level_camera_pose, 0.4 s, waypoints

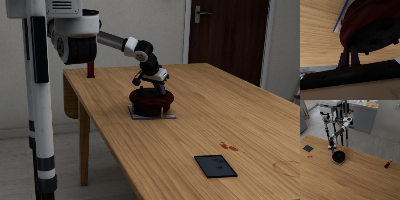R 61 472 1677, 35 82 45, -79 0 61, 6. Base. Camera 1347, 1 29 96, 100 -3 0
R515618669535582545421500561006 B500500500

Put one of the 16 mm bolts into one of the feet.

R515618669535582545421500561011
